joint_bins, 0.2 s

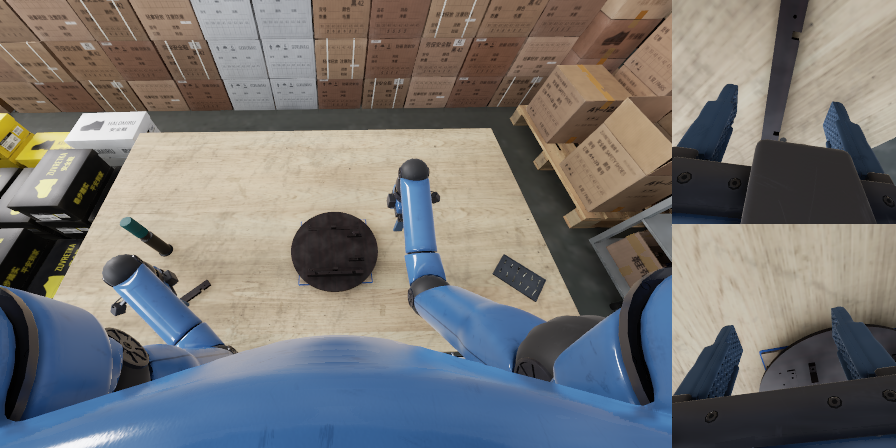R joints 0 19 87 0 -106 -90, 550 -216 111, 0 0 -100, -100 0 0, 80. L joints 49 0 105 0 -104 -100, 311 483 67, 1 0 -100, -77 -64 0, 80. Torso joints 707. Base. Camera 97 -1 856, 50 -1 -87, -2 -100 0

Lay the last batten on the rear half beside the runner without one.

128 128 128 128 128 128 218 132 129 126 128 130 126 216 128 128 128 128
